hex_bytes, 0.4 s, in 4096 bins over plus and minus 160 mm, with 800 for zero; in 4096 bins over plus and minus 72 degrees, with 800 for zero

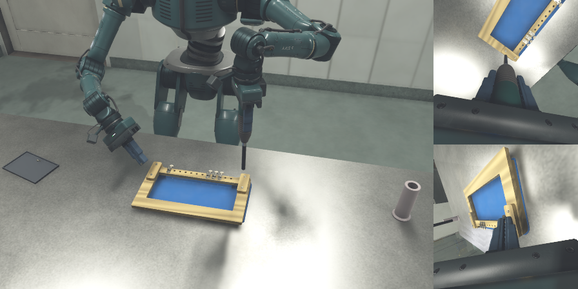R -222 762 926, 62 67 -41, -68 72 16, 2. L 70 573 845, 1 100 1, -19 -1 98, 35. Base. Camera 832, 0 61 80, 100 0 0

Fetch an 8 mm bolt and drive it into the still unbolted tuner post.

6BA55CA338F98A04AAFFF8918AD8027FE80169EFE7800800800
